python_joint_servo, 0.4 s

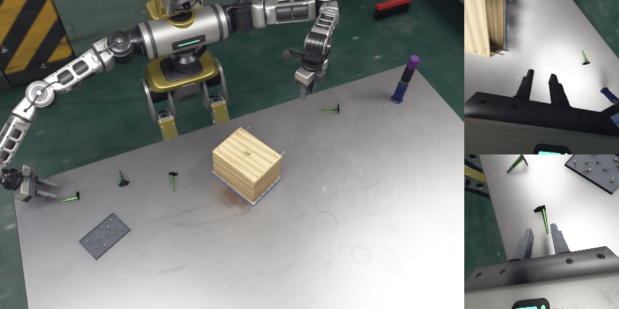R joints 63 77 -100 33 -32 94 -135, 306 -591 826, 11 63 -77, 98 -18 -1, 34. L joints 113 65 -94 107 104 -103 68, 400 311 1053, 0 1 -100, -43 90 0, 30. Torso joints 381. Base. Camera 1249 -285 2148, -53 20 -82, 37 93 -1
right.servo_j([1.106, 1.345, -1.746, 0.575, -0.552, 1.633, -2.350])
right.gripper.move(0.034)
left.servo_j([1.975, 1.141, -1.642, 1.860, 1.819, -1.804, 1.191])
left.gripper.move(0.030)
torso.move(0.381)
base.move(0.000, 0.000, 0.000)

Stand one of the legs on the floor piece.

right.servo_j([1.070, 1.332, -1.743, 0.600, -0.528, 1.588, -2.349])
left.servo_j([1.975, 1.141, -1.642, 1.861, 1.818, -1.804, 1.190])
